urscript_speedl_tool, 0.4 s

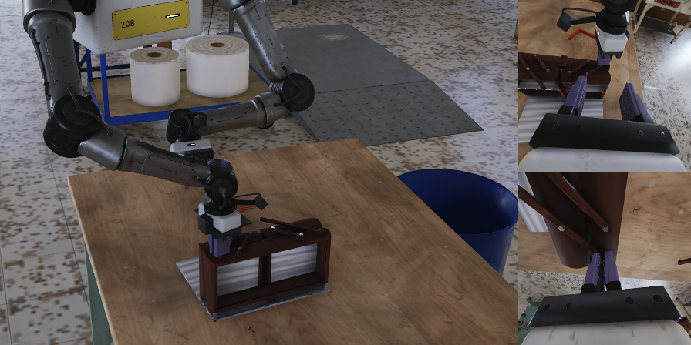R -66 992 1526, 0 100 0, 60 0 -80, 6. L -120 900 1681, 31 36 -88, -94 0 -34, 54. Base. Camera 1174, 1 46 89, 100 -2 0

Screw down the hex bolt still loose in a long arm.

speedl(in_tool([0.000, 0.000, -0.002, 0.00, 0.01, -2.10]), a=5) # right
rq_move(198) # right
speedl(in_tool([0.000, 0.000, 0.000, 0.00, 0.00, 0.00]), a=5) # left
rq_move(108) # left
set_base([0.000, 0.000, 0.000])
